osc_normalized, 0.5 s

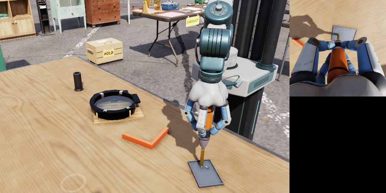R 553 276 914, 0 0 -100, 92 38 0, 28, tips 0 -23 156, 25 0 156, 0 23 157, -23 0 157. Base. Camera 1129 654 1354, -59 -67 -45, -75 66 0

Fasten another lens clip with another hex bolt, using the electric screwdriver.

[0.000, 0.002, -0.014, -0.002, 0.000, 0.157, 0.84, 0.000, 0.000, 0.000, 0.000, 0.000, 0.000, 0.000, 0.000, 0.000, 0.000, 0.000, 0.000, 0.000, 0.000, 0.000]
